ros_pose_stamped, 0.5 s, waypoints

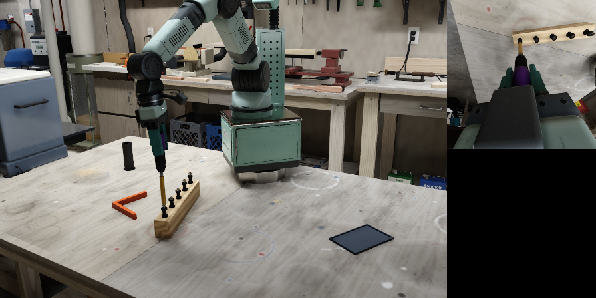R 378 -392 262, 4 10 -99, -94 35 0, 35. Camera 1541 -449 627, -93 19 -31, 21 98 -3
pose: {position: {x: 0.3778, y: -0.3921, z: 0.2623}, orientation: {x: -0.570, y: 0.820, z: 0.030, w: 0.043}}
gripper: {position: 0.0346}

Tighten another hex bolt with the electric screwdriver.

pose: {position: {x: 0.3781, y: -0.3921, z: 0.2552}, orientation: {x: -0.570, y: 0.820, z: 0.030, w: 0.042}}
gripper: {position: 0.0000}
